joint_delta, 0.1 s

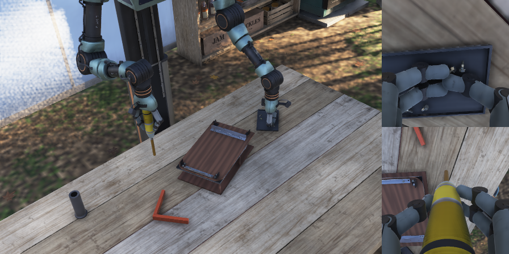R joints -5 17 115 19 -109 166, 381 -297 1023, -1 2 -100, -93 -36 0, 24, tips 0 -21 145, 12 21 146, -12 19 146. L joints 21 3 33 3 -54 122, 454 264 761, 0 0 -100, 57 -82 0, 0, tips 0 5 127, 12 -4 129, -12 -4 129. Torso joints 943. Base. Camera 1498 -888 2012, -64 44 -63, 62 78 -8

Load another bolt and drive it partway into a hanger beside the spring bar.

R500501502501498501485t500525488i500480493m500480492 L488501529501483501500t500499499i500501500m500501500 B500500500
